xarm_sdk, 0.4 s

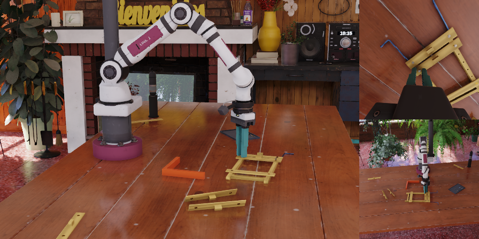R 429 -15 28, -1 0 -100, 64 -77 0, 14. Camera 556 -1611 514, -20 95 -23, 98 20 -1
arm.set_servo_cartesian([429.0, -15.5, 27.9, -179.9, 0.5, 40.1])
arm.set_gripper_position(150)

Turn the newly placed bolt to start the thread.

arm.set_servo_cartesian([429.1, -15.4, 28.2, -180.0, 0.6, 55.9])
arm.set_gripper_position(57)
